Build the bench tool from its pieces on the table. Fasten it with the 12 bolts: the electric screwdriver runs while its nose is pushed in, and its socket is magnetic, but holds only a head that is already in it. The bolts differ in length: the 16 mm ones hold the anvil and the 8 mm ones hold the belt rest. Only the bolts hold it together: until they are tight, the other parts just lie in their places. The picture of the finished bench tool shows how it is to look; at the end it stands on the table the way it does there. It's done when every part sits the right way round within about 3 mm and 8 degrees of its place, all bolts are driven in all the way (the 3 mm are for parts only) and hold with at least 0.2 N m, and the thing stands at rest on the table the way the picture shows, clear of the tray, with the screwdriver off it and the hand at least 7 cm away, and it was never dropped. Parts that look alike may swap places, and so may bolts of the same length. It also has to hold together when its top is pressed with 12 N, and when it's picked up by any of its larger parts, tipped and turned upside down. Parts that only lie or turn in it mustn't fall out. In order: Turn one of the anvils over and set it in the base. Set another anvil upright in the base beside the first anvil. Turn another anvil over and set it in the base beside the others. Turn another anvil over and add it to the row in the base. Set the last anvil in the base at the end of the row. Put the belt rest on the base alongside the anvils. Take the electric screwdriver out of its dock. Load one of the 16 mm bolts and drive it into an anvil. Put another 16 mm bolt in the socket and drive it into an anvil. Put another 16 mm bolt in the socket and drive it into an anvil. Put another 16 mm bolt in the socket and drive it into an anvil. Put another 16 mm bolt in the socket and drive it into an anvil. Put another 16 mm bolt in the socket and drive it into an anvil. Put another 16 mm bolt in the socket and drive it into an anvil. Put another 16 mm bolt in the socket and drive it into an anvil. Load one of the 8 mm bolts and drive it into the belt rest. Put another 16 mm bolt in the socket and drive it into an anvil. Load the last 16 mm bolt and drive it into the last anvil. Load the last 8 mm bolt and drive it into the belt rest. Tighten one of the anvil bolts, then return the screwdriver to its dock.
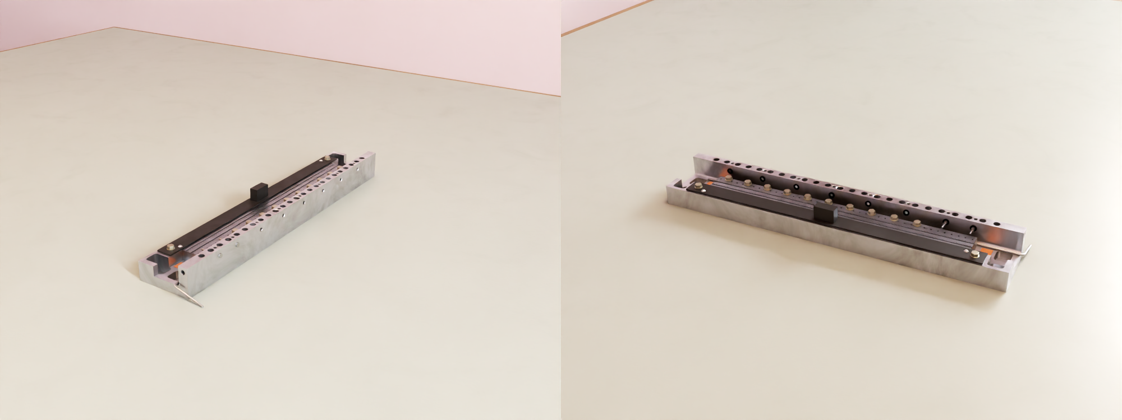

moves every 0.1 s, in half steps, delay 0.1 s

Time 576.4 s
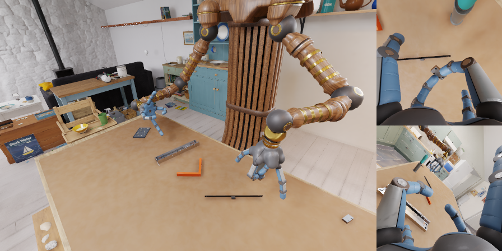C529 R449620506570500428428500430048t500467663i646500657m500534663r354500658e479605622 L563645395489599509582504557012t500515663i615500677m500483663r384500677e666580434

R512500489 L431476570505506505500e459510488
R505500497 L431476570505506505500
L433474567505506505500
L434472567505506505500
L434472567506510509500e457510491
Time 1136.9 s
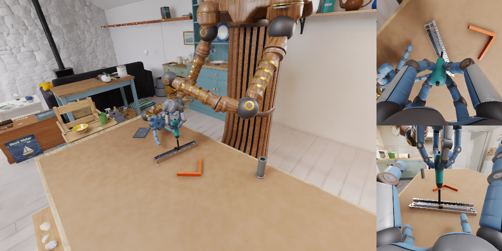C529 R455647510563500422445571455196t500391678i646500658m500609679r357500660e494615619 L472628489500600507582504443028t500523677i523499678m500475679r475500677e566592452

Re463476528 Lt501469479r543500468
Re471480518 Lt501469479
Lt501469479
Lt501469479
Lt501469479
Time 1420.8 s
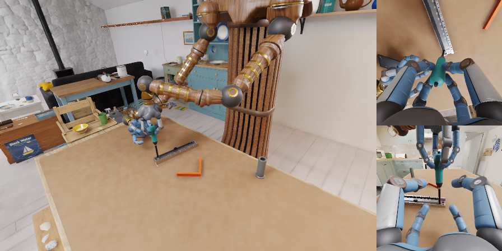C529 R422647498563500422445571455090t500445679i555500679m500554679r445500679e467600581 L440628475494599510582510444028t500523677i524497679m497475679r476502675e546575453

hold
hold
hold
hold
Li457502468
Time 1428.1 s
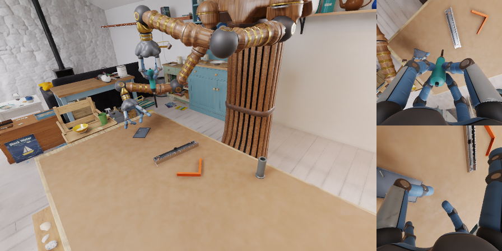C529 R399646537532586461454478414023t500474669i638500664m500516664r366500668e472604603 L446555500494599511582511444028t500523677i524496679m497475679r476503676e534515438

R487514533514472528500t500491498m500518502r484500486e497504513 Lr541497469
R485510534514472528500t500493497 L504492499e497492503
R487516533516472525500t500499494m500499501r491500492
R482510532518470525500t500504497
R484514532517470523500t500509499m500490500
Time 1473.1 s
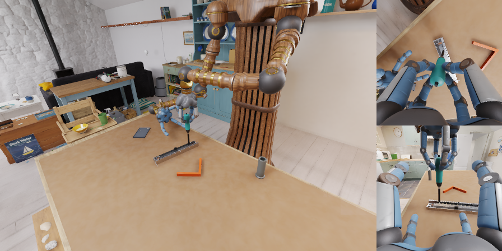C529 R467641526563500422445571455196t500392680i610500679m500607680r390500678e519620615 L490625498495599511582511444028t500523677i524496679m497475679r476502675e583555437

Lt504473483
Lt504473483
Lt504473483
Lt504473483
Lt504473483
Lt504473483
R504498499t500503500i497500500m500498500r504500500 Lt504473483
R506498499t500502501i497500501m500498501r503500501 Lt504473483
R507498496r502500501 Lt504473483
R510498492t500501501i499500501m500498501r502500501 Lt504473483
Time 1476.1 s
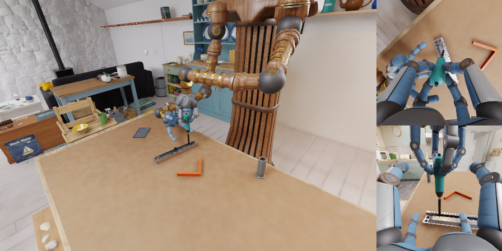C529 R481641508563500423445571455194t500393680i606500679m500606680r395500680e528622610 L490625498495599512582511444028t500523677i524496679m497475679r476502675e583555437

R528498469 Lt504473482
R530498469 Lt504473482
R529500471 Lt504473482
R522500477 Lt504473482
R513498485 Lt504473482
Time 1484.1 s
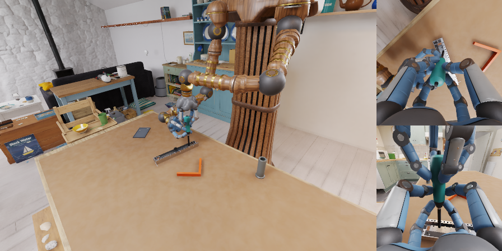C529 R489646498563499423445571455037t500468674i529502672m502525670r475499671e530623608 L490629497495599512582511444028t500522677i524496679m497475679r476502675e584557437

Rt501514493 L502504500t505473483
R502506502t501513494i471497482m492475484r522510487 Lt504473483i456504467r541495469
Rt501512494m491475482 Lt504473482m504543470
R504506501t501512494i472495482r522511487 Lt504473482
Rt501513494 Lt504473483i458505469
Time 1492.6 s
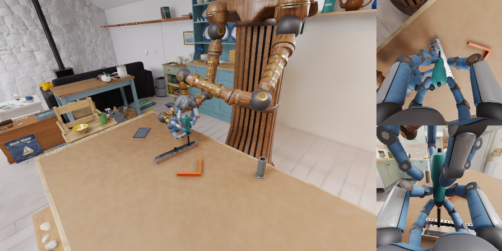C529 R489646498563500423445570455034t500469673i527503671m504522670r477495671e533623603 L490629498499600501582501443062t500541679i541500679m500459679r459500679e583585459

Rt501515492
Rt501516492
Rt501516492
Rt501516492 L500496500e496488491
Rt501516491m489481488r516506491 L500494498
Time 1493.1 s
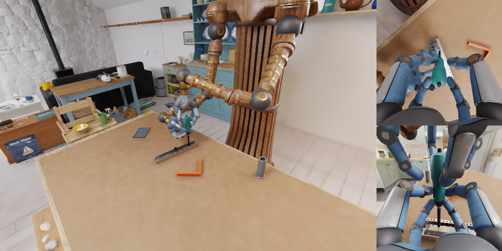C529 R489646498563500423445570455034t500469674i527503671m504522670r477495671e533623603 L490629498499600501582501443062t500541679i541500679m500459679r459500679e583585459

Rt501516491
Rt501516491
Rt501516491
Rt501516491
Rt501516491
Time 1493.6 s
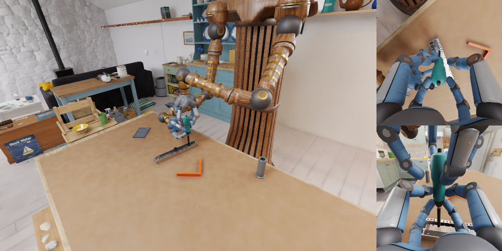C529 R489646498563500423445570455034t500469674i527503671m504522670r476495671e533623603 L489628498499600501582501443062t500541679i541500679m500459679r459500679e583584458

Rt501516491 Lt500497500i498500500m500502500r503500500
Rt501516491 Lt500495500i496500500m500504500r505500500
Rt501516491m489482488 Li496500500m500504500r505500500
Rt501516491 Lt500495500i496500500m500504500r505500500
Rt501516491 Lt500495500i495500500m500504500r505500500
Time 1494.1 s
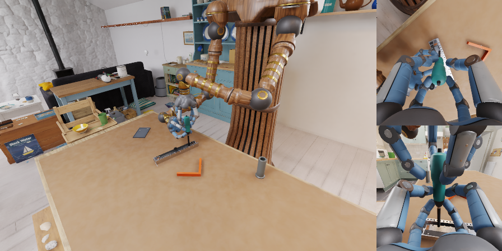C529 R489646498563500423445570455034t500469674i527503671m504522670r476495671e533623603 L489628498499600501582501443054t500536679i537500679m500462679r464500679e583584458

Rt501516491 Lt500495500m500504500r505500500
Rt501516491 Lt500495500i495500500m500504500r505500500
Rt501516491 Lt500495500i495500500m500504500r505500500
Rt501516491 Lt500495500i495500500m500504500r505500500
Rt502516491 Lt500495500i495500500m500505500r505500500
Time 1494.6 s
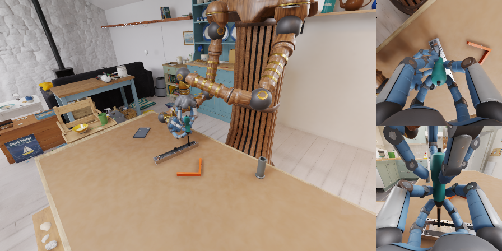C529 R489646498563500423445570455034t500469674i527503671m504522670r476495671e533623603 L489628498499600501582501443040t500528679i530500679m500468679r471500679e583584458

Rt502516491i472495481 Lt500495500i495500500m500505500r505500500
Rt502516491 Lt500501500i495500500m500505500r506500500
Rt502516491 Lt500498499i498500499m500501500r502500499
Rt502516491 Lt500486493i482500490m500517491r519500490
Rt502516491 Lt500474485i466500478m500533479r534500477
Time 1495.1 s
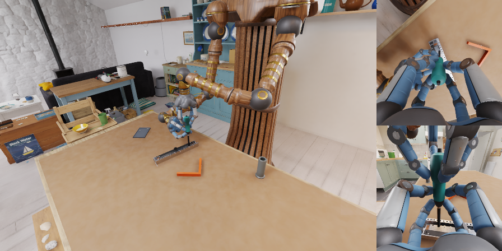C529 R489646498563500423445570455034t500469674i527503671m504522670r476495671e533623603 L489628498499600501582501443034t500526679i527500679m500472679r474500680e583584458

Rt502516491 Lt500468479i456500468m500543469r544500467
Rt502516491m489482489 Lm500542470
Rt502516491
Rt502516490
Rt502516490
Rt502516490 Lr542502468
Rt502517491m489483489
Rt501515492i475496484m494484490r515504492
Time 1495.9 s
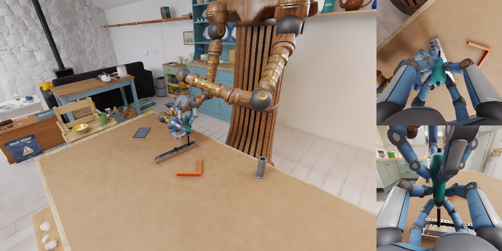C529 R489646498563500422445570455034t500469674i527503671m504522670r476495671e533623603 L489628498499600501582501443029t500523678i525500678m500474678r476499678e583584458

Rt501507497i488498494m496493496r507503497
Rt500499500i499500500m500500501r500501500
R506504501i501500500m499501500r499500500
Rt500499499m499502500r498501500 Lm499541470
Rt500499499i500500499m498503500r497501500 Lr542502469
Rt500498500i501500500m498503501r497501501 L502498502
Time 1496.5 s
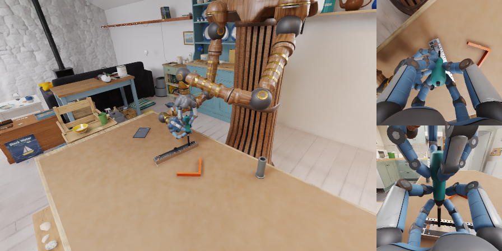C529 R489647498563500422445571455038t500466674i531503672m505523670r475495672e533623603 L489628498500600501582501443029t500523678i525500678m501474678r476499678e583584458

Rt500498500m498503500r497500500
Rt500499500m499502500
Rt500501500i500500499m500501500r499500500 L502500500
Rt500502500
R499498506t500501500
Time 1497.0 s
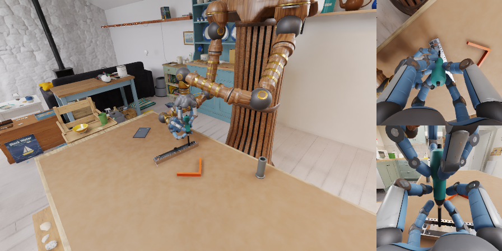C529 R489647498563500423445571455043t500465674i532503672m503527670r472495672e533623603 L489628498500600501582501443029t500523678i525500678m501474678r476499678e582584458

R493498514t500501500
R485498526t500493502i508498503m499511504r489502503
R475496538t500493503i510497505m498513506r488503505 Lr542503469
R463496549t500487504i516498506m497519507r482504506
R455498557t500493503i508499504m498511505r490503504
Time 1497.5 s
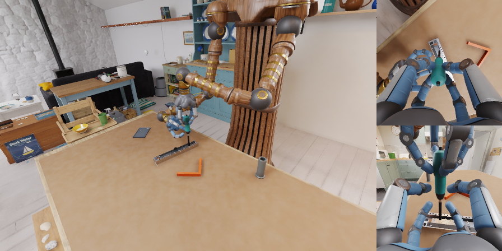C529 R485647505563500422445571455058t500459676i540501675m502537675r462497676e532623604 L489628498500600501582501443029t500523678i525500678m501474678r476499678e582584458

R457498556t500490502i510499503m499513503r488502502 Lm498541471
R462498551t500497501i503499501m499505501r496501501
R470500543t500493501i507500501m499508501r492500501
R476498532t500496500r495500500
R485498517 Li457499469
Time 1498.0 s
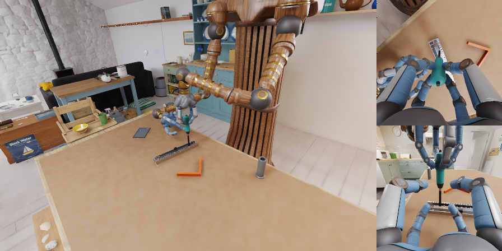C529 R473647519563500422445571455085t500448679i552500679m500552679r449500679e526622605 L489628498500600501582501443029t500523678i525500678m501474678r476499678e582584458

R497500507i502500500m500502500r498500500
hold
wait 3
Lr542504469
hold
hold
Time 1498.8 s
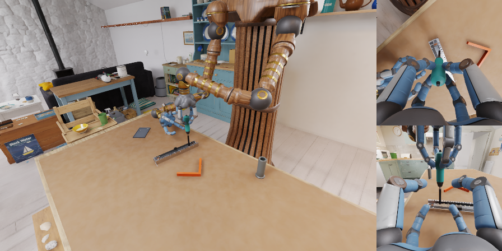C529 R472647520563500423445571455089t500446679i555500679m500554679r446500679e524621605 L489628498500600501582501443029t500523678i525500678m500474678r476499678e582584458

hold
hold
hold
hold
hold
hold
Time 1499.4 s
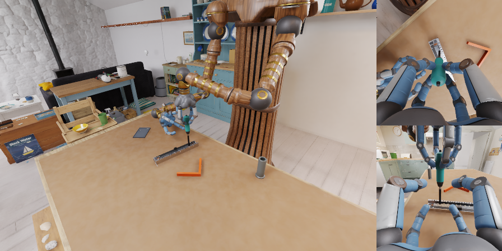C529 R472647520563500423445571455089t500446679i555500679m500554679r446500679e524621605 L489628498500600501582501443029t500523678i525500678m500474678r476500678e582584458

hold
hold
hold
Lt500471481
hold
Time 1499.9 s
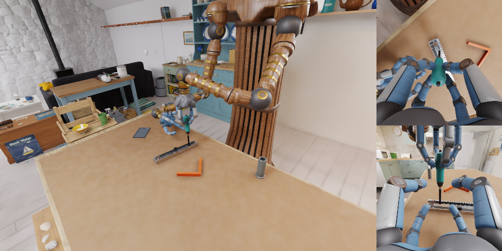C529 R472647520563500423445571455089t500446679i555500679m500554679r446500679e524621605 L489628498500600501582501443029t500523678i525500678m500474678r476500678e582584458

Li458500469
hold
Lm499541470
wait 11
Rt500497501i504500501m500502501r496500501
Rt500485504i525500504m500514503r475500504
Rt500466505i556500498m500534504r444500498
Rt500459501i572500486m500545500r428500486
Rt500463496i557500481m500540496r443500481
Rt500477495i530500486m500524495r470500486
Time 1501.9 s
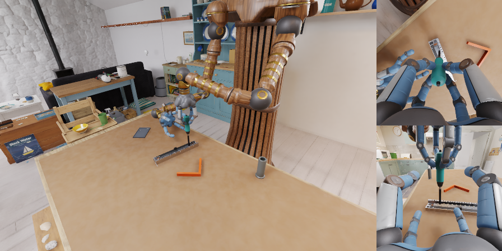C529 R472647520563500423445571455137t500421684i593500682m500577684r407500682e524621605 L489628498500600501582501443029t500523678i525500678m500474678r476500678e582584458

Rt500487497i516500489r485500490
Ri512500491r489500492
Rt500499500r491500493
Rt500502500
hold
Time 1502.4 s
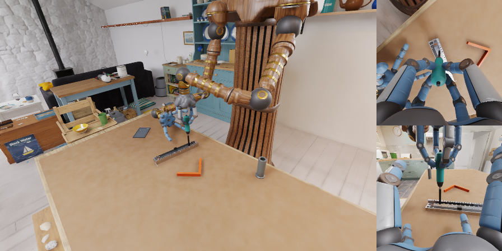C529 R472647520563500423445571455196t500389679i645500658m500609679r356500659e524621605 L489628498500600501582501443029t500523678i525500678m500474678r476500678e582584458

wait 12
Rt500502500m500497500
R495498505506500501500t500505500m500495500 L502494500e498488488
R488498511515502501500t500507500m500495500 L502486500i458501469e496478480
R479498517520502500500t500504500m500495500 L502476500e494474481
R474498524527502500500t500505500m500493500 L502468502m500541470e490470480
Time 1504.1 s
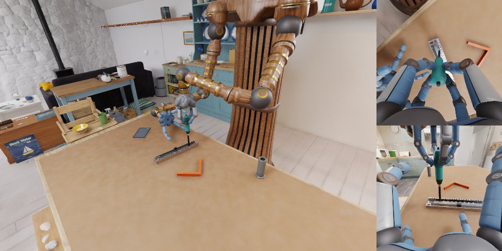C529 R470647522563506422445574461187t500397679i646500657m500604679r354500658e524621605 L489627498499600501582501443029t500523678i525500678m500474677r476500678e582582456

R469498527531502502500t500508500m500489500 L504456501m500541471e485452468
R465498530535502501500t500509500m500489500 L504442499m499541471e483430457
R463498530537502500500t500508500m500489500 L502424500e475404448
R465498530537504502500t500506500m500495500e471492508 L499412504e468384447
R465498530535506503500t500506500m500492500 L486404511e459372462
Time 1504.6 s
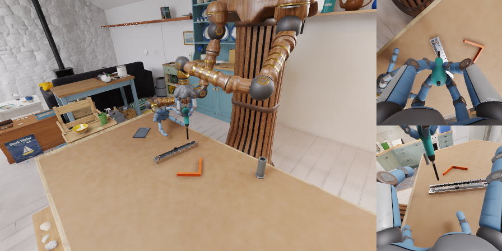C529 R460649529561530426444582487161t500408679i646500658m500588679r354500658e519620606 L489612498499600500582501443029t500523678i525500678m500474677r476500678e578566446

R463500530535508503500t500506500e467490517 L474402520e452388486
R463502528535508503500t500507500m500489500 L465406526e447396499
R462502533535510503500t500508500m500488500e467490519 L460412525i458500469r542504469e449410511
R465500530534510505500t500508500m500488500 L457410528e451412521
R465500528534512505500t500507500m500488500e471486516 L457410530e452408524
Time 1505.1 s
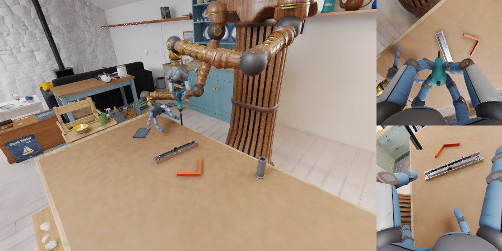C529 R449650538554554436443580520136t500419679i646500658m500575679r354500658e512618610 L480588504500600501582501443029t500523678i525500678m500474677r476500678e565536442

R467500527534512505500t500507500m500488500 L459410527
R463498530534514507500t500507500m500488500e471490516 L460414525e458442535
R463498528532514507500t500507500m500488500 L462418524
R465500530532516507500t500511500m500494500e472488512 L466428524e467444536
R465498528532516507500t500512500m500492500 L472438522
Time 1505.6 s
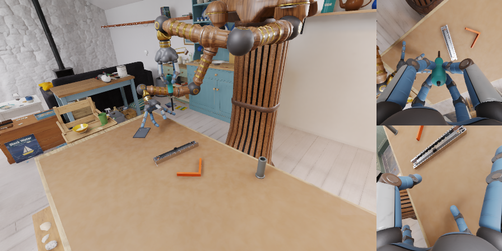C529 R438652547544575450444566550107t500431679i646500658m500558679r354500658e506615614 L468565511500600501582501443029t500523678i525500678m500474677r476500678e553516451

R465498530530516508500t500512500m500493500 L477448517e478462529
R465498528531518510500t500513500m500488498e477488505 L484462512
R465500528531518510500t500513500m500488493 L489472506
R465500530529518512500t500513494m500488490 L497482503
R467502527529518512500t500513489m500492491 L502494502
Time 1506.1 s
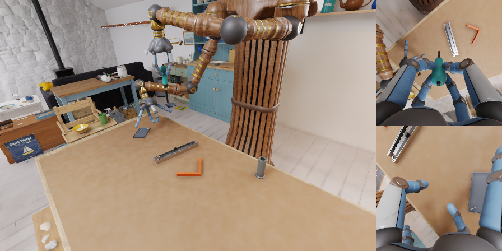C529 R428652555532589466450546573076t500450679i646500658m500545676r354500658e500612616 L462555514500600501582501443029t500523678i525500678m500474677r476500678e548506457

R467502525530520514500t500511487m500491491
R467504525528520515500t500511489m500489493
R467504527526520515500t500510494m500489496 Li458499469
R467502529526520517500m500491498
R467502529526520517500m500489500
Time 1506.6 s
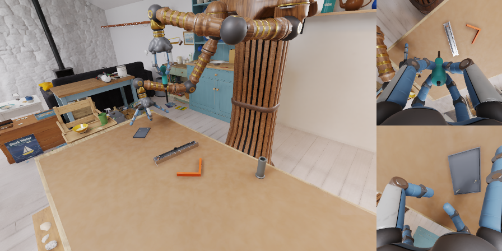C529 R416655564514598488463516592037t500471663i646500658m500527663r354500658e498611616 L462555515499600501582501443029t500523678i525500678m500474677r476500678e548506458

R467502527524522517500t500503500m500493500
R469510525522520518500t500503500m500490500e490494502
R474522522520516516500t500504500m500494499
R485536515513510512500t500506500m500494500 Li458500469
R497546507505504505500t500510500
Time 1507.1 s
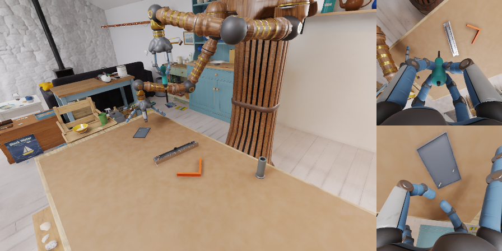C529 R406659571500600507480493598020t500476663i646500658m500515663r354500658e496610616 L462555515499600501582501443029t500523678i525500678m500474677r476500678e548506457

R504540501t500502499m500497498
R503526497t500507495i497500502m500487491r503500502
R503512497t500512490i494500505m500479483r506500505
Rt500517487i492500506m500475478r508500506
Rt500511492i492500506m500485486r508500506
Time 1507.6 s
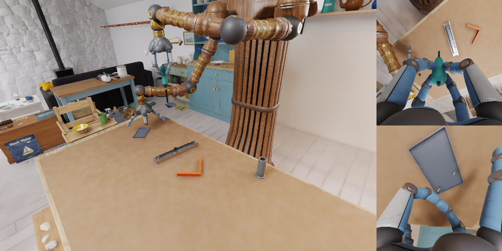C529 R406667571499600508481492598000t500488658i642500661m500502656r358500661e498611615 L462555515499600501582501443029t500523678i525500678m500474677r476500678e548506457

Rt500509494i492500506m500487489r508500506
Rt500507496i492500505m500490491r508500505
Rt500505497i492500505m500492493r508500505
Rt500504498i492500505m500494495r508500505
Rt500503498i492500505m500495496r508500505 Lr542505468
